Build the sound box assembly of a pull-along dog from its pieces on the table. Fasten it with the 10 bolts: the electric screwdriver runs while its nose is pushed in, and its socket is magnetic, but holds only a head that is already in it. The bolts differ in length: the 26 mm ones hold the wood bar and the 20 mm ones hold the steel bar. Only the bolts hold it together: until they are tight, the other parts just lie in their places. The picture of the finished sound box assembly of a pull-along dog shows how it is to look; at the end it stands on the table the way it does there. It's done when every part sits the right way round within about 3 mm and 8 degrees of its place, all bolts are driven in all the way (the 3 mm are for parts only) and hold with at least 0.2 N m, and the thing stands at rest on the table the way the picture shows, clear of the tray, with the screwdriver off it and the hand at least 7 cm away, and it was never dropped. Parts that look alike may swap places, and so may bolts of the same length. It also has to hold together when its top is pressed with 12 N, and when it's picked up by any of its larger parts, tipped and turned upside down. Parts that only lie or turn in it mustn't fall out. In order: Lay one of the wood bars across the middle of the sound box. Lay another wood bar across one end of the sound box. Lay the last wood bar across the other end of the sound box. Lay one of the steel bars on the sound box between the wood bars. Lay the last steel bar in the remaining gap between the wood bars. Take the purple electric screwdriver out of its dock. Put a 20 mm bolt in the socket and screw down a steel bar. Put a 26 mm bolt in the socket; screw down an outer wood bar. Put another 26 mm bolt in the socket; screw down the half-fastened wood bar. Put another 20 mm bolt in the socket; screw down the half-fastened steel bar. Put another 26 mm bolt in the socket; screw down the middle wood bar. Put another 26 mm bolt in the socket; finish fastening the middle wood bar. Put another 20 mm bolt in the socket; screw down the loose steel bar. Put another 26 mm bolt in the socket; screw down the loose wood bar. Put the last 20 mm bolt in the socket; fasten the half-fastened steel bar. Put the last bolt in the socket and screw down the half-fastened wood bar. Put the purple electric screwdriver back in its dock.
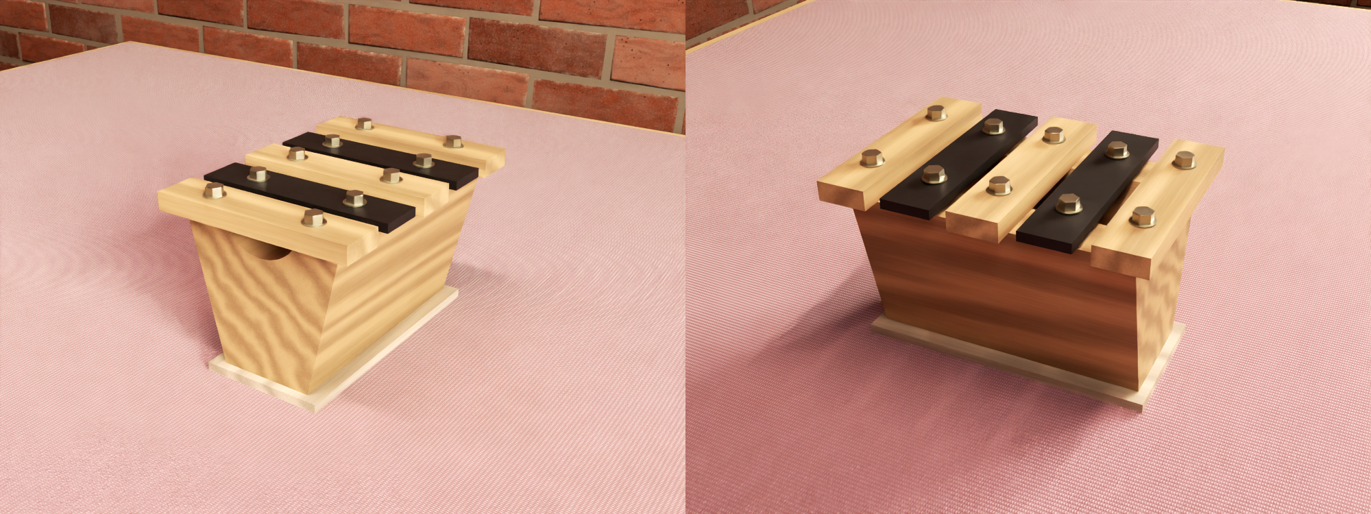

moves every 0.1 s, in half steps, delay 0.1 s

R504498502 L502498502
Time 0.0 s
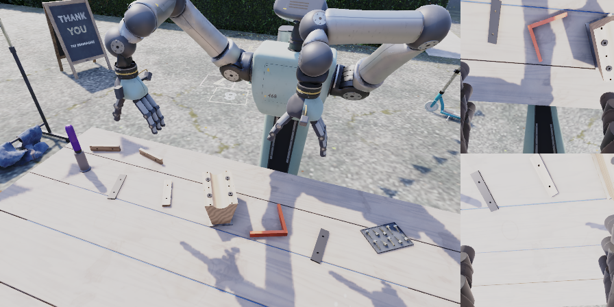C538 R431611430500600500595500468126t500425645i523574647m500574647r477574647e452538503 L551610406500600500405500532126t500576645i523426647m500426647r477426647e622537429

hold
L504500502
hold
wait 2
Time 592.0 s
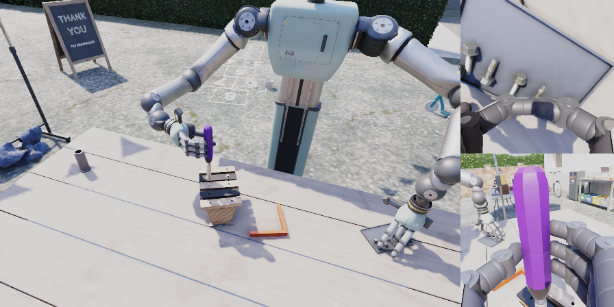C538 R485629425577500437437499423021t500479645i523518646m500517646r477517646e460622540 L651696390498600497577504563000t500506627i523422645m500495628r477422645e690589445

L494480502500538498500t500494496i500489495m500513492r500488494
L488482499500556498500t500503501i500482490m500500499r500480488
L486488499500570496500t500506502i500483489m500495502r500482488
L482494499500576496500i500485489r500486489
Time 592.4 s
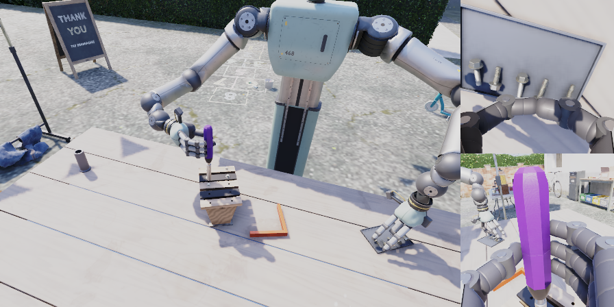C538 R485629425577500437437499423021t500479645i523518646m500517646r477517646e460622540 L649693390498600498594502535000t500508627i523409638m500494629r477408638e690587444

L482496497502578496500
L484496497502578498500r500495496
L482496499502580498500
L484498501502580498500e479492479
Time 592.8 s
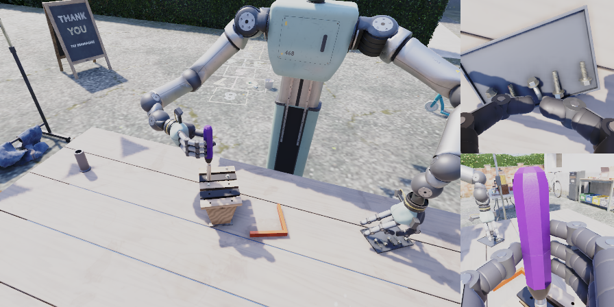C538 R485629425577500437437499423021t500479645i523518646m500517646r477517646e460622540 L646692389500600500597500477004t500511629i523397629m500490630r477397629e687586441

L482496501502580498500
L482496499502580498500
L484498499502578498500
L484500499504580498500
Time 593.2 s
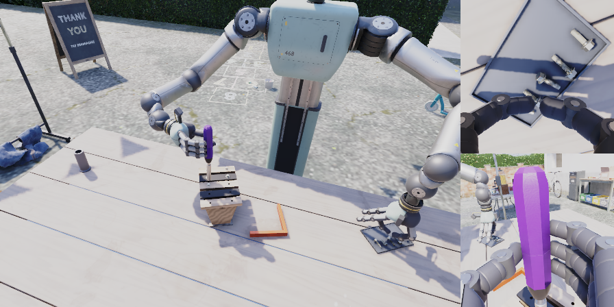C538 R485629425577500437437499423021t500479645i523518646m500517646r477517646e460623540 L642692389502600501567500426004t500512629i523397629m500490630r477397629e683585438

L484500499504580498500
L484498499504580500500
L482498499504578500500
L482498501504580500500
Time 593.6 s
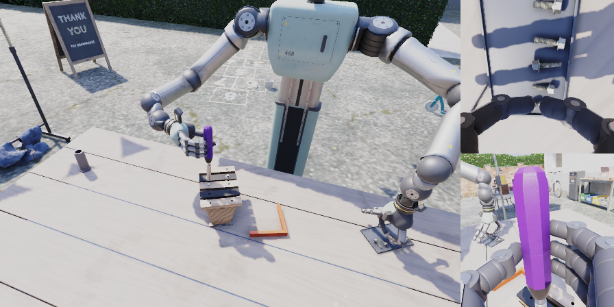C538 R485629425577500437437499423021t500479645i523518646m500517646r477517646e460623540 L638692388503600503513502401004t500512629i523397629m500490630r477397629e679584435

L482496499504580500500e471488481
L484498499506578500500
L484498499506578500500
L486502501506572500500
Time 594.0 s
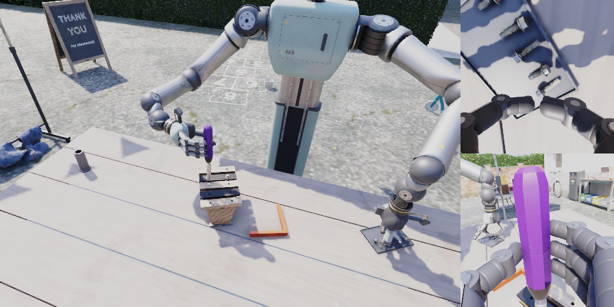C538 R485629425577500437437499423021t500479645i523518646m500517646r477517646e460622540 L634692388505600504455506411004t500512629i523397629m500490630r477397629e674582431

L486502499504566500500
L490508502504550500500
L494512502504532502500
L498512502502518502500
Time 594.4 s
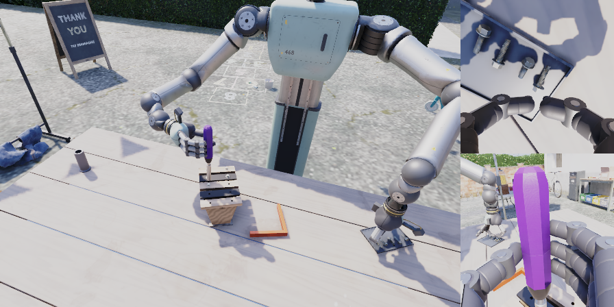C538 R485629425577500437437499423021t500479645i523518646m500517646r477517646e460622540 L631694388507600505421509439004t500512629i523397629m500490630r477397629e670581429

L502510502
L502506502
hold
hold
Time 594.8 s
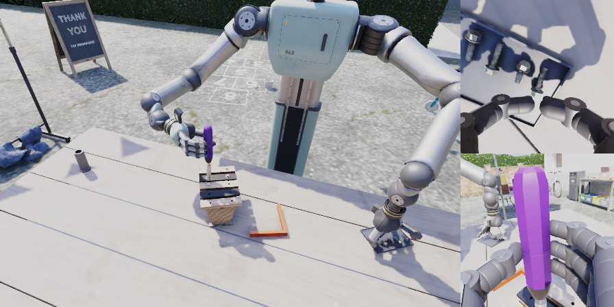C538 R485629425577500437437499423021t500479645i523518646m500517646r477517646e460622540 L631696388507600505418509443004t500512629i523397629m500490630r477397629e668582428

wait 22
Rm500483493
hold
L502500498
L506502494
L508506492500502500500
L510510492
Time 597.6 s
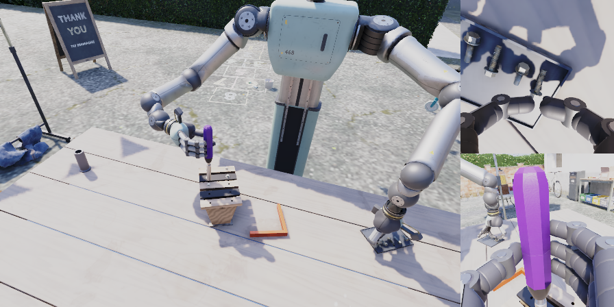C538 R485629425577500437437499423021t500479645i523518646m500517646r477517646e460622540 L632696387507600505418509443004t500512629i523397629m500490630r477397629e668582428

L508512496
L504512500
L502510502
L502508500498500500500
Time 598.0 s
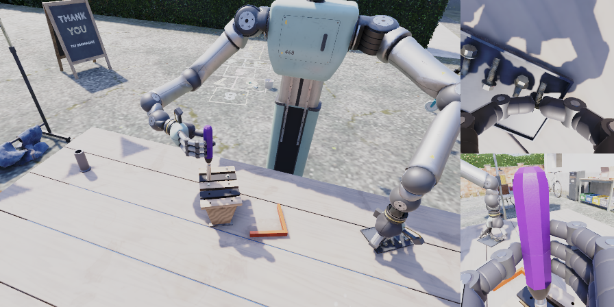C538 R485629425577500437437499423021t500479645i523518646m500517646r477517646e460622540 L633699386507600506418509444004t500512629i523397629m500490630r477397629e667584428

L502504500
L502502502
Lt500499500
Lt500496500m500504500
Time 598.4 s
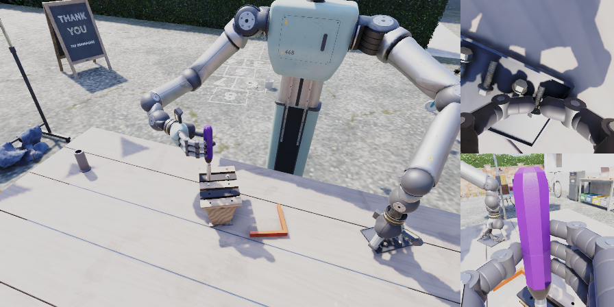C538 R485629425577500437437499423021t500479645i523518646m500517646r477517646e460622540 L633700385507600505418508443004t500512629i523397629m500490630r477397629e666584428

Lt500495500m500505500
Lm500505500
Lt500496497i500501501m500507495r500502501
Lt500490492i500504503m500518487r500504504
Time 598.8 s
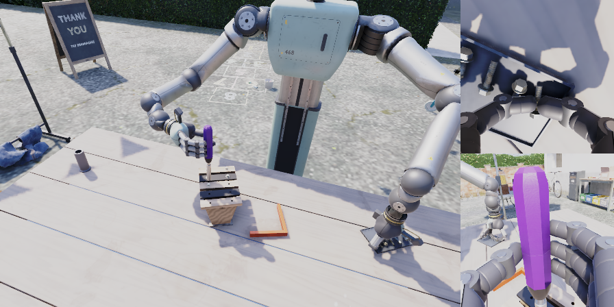C538 R485629425577500437437499423021t500479645i523518646m500517646r477517646e460622540 L633700385507600505418508443000t500509630i523397629m500492631r477397629e666584428

Lt500483486i500507506m500526477r500506505
Lt500482485i500506505m500527476r500506505
Lt500481485i500506505m500528476r500506505
L502496502i500506505m500528477r500506505
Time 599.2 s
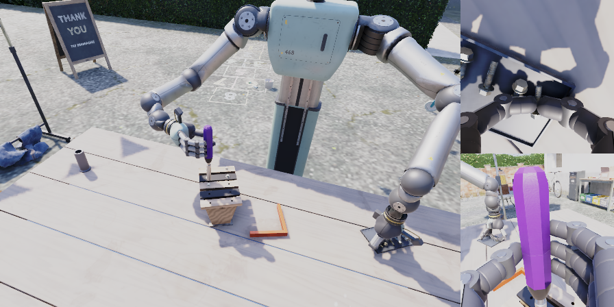C538 R485629425577500437437499423021t500479645i523518646m500517646r477517646e460622540 L633700385507600505418508443000t500509629i523403634m500492630r477403634e666584428

L502494502t500482486i500507505r500507505
L502486502
L502478502
L502474504i500503502r500504502
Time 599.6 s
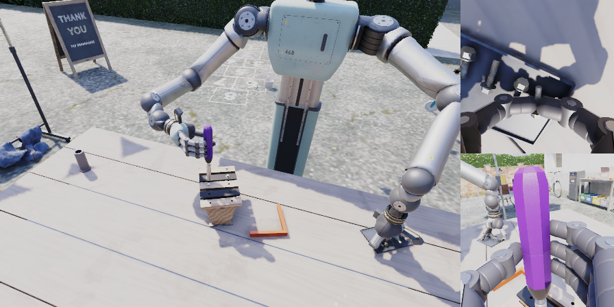C538 R485629425577500437437499423021t500479645i523518646m500517646r477517646e460622540 L634699386507600505418508443000t500509629i523410639m500492631r477410639e667584428

L502472504r500504502
L502474502r500504502
L500478500r500505502
L500484500r500505502
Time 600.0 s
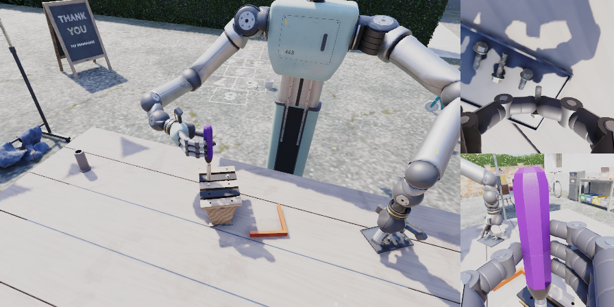C538 R485629425577500437437499423021t500479645i523518646m500517646r477517646e460622540 L634694386507600505418508444000t500509629i523413641m500492631r477415642e670581429

Lr500505502
Lr500504502
hold
hold
hold
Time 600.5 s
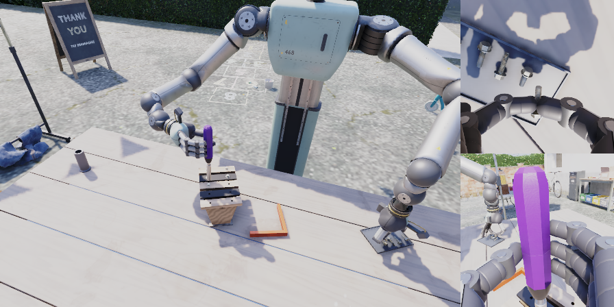C538 R485629425577500437437499423021t500479645i523518646m500517646r477517646e460622540 L634692386507600505418508443000t500509629i523413641m500492631r477422645e670580429

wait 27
Rt500531484
hold
hold
hold
hold
hold
hold
hold
hold
hold
hold
hold
hold
R506494500 L498496504498498502500
R520490499 L490488506496492508500
R538486494500502500500 L480480509491482516500
R560482491500504500500 L467470515487474523500
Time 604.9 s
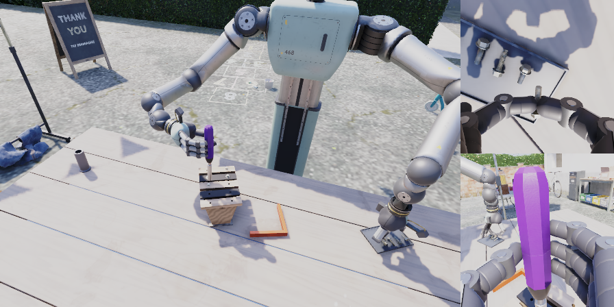C538 R486628424577500437437499423021t500479645i523518646m500517646r477518646e461622540 L632691386504600503419505441000t500509629i523413641m500492631r477422645e672580430

R575478487500504500500 L459460518483468531500
R583476484500506500500 L453452518482462537500
R585474482500506500500 L449454520486460541500
R587478486500506500500 L445460520488462544500t500482485
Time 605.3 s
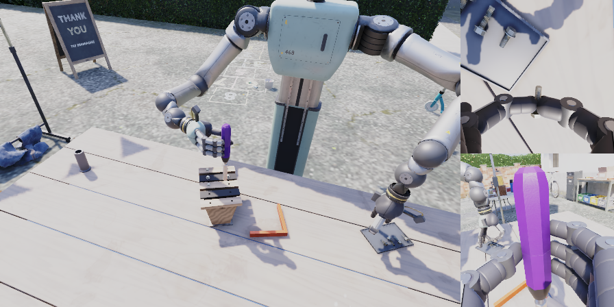C538 R501624421575500434434499425021t500479645i523518646m500518646r477518646e468629540 L623683389484598490437482425000t500509629i523413641m500492631r477422645e686578438

R589482484 L445468520490462546500
R591488484500506500500 L447476520492464548500
R595490482500506500500 L447482520494466550500
R595492480500506500500 L449488520496468550500
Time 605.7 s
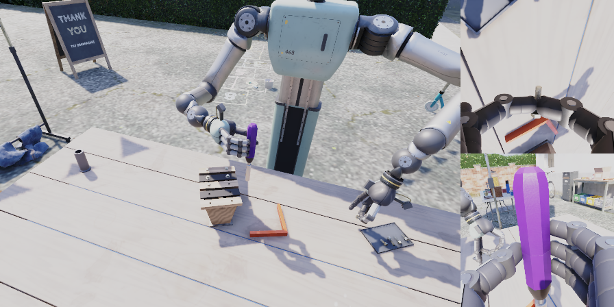C538 R520621417573501431431499427021t500479645i523518646m500517646r477518646e479636538 L611676392458587475470461413000t500509629i523413641m500492631r477423645e697578449

R595492478498506500500 L449494520498470550500e513518521
R595494478498506500500 L447496522500472552500
R595492482500506498500 L443494521502474554500
R595486486 L445490522504476554500
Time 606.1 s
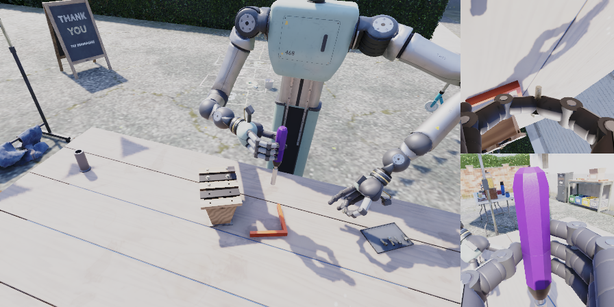C538 R541620411570501428428499430021t500479645i523518646m500517646r477518646e491642534 L599674396436567462507456411000t500509629i523413641m500492631r477423645e701582454

R595484488500504500500 L447486522506478556500
R587486486500506500500 L447484522506482556500
R577492487500506500500 L445484520508484556500
R560498493 L443482519508488556500
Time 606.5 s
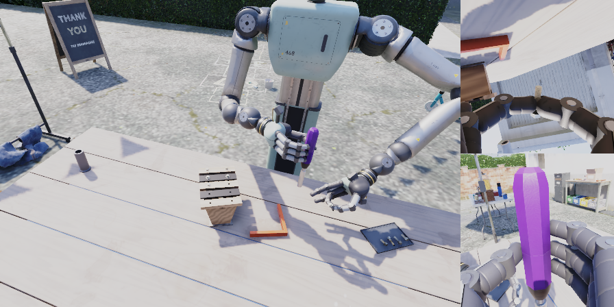C538 R562618407567500426426500433021t500479645i523518646m500517646r477518646e504646530 L588670399422540452538469413000t500509629i523413641m500492631r477423645e698592456

R540506498500502500500 L449482518508490550500
R524510499500502500500 L455484518506494542500e462558502
R512508501 L465484514505496532500
R504504504 L480490509503498520500
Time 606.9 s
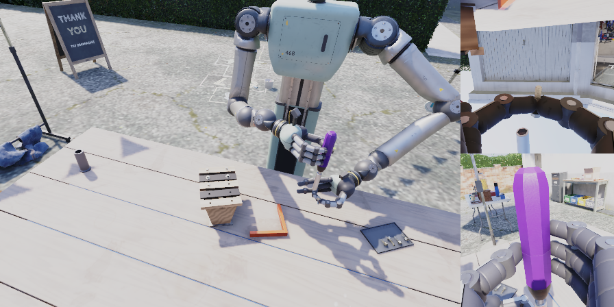C538 R572619405565501424424500435021t500479645i523518646m500517646r477518646e512647529 L577666403415512448552492415000t500509629i523413641m500492631r477423645e690606457

L490494506502500510500
R500500504
hold
L498498502
